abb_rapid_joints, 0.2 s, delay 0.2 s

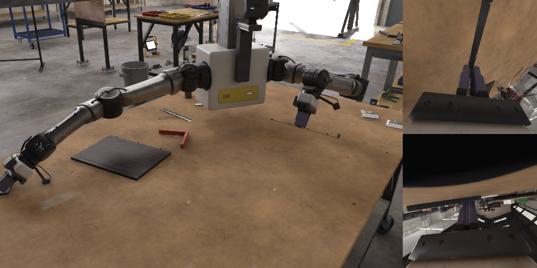R joints 60 79 -75 32 59 -34 -128, 351 -999 25, 21 -79 -58, 97 25 1, 0. L joints 87 30 -71 108 84 -79 107, 523 24 167, 26 -43 -86, 43 -75 50, 7. Torso joints 129. Base. Camera 1528 -790 705, -83 35 -43, 38 93 2
T_ROB_R: MoveAbsJ [60.3,79.3,-74.9,31.6,59.3,-33.6,-128.4], vmax, fine, tool0;
T_ROB_R: g_MoveTo 0.0;
T_ROB_L: MoveAbsJ [86.6,30.4,-70.9,107.6,83.7,-78.7,106.9], vmax, fine, tool0;
T_ROB_L: g_MoveTo 6.8;
Set_torso [129.4];
Set_base [0.0,0.0,0.0];

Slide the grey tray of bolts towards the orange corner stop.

T_ROB_R: MoveAbsJ [58.6,84.1,-74.7,43.5,64.0,-41.6,-127.3], vmax, fine, tool0;
T_ROB_R: g_MoveTo 0.1;
T_ROB_L: MoveAbsJ [86.6,30.4,-70.8,107.6,83.8,-78.7,106.9], vmax, fine, tool0;
T_ROB_L: g_MoveTo 0.0;
Set_torso [128.4];
